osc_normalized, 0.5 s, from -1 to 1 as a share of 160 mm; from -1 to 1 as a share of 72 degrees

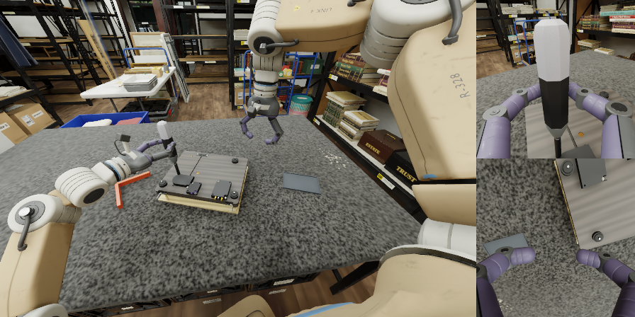R 462 -301 991, 0 3 -100, 86 51 2, 44, tips 0 -30 130, 0 30 130. L 608 -37 978, 58 -81 -10, -81 -58 0, 25, tips 0 20 145, 0 -22 146. Base. Head -28 39. Camera 109 -41 1272, 69 -36 -63, -46 -89 0

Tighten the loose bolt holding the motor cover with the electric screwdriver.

[0.000, 0.000, 0.000, 0.000, 0.000, 0.000, 0.31, 0.000, 0.000, 0.000, 0.000, 0.000, 0.000, -0.002, -0.001, -0.010, 0.000, 0.000, 0.000, 0.84, 0.000, 0.000, 0.000, 0.000, 0.000, 0.000, 0.000, 0.000, 0.000, 0.000, 0.000]
